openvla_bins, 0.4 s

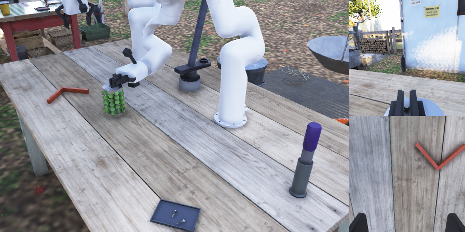R -418 -400 1384, 1 86 51, -81 30 -50, 89. L -227 -135 1237, -56 40 -73, -83 -23 51, 7. Camera 644, 0 -86 -51

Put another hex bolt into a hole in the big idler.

128 128 128 128 128 128 255 130 121 126 130 127 128 60
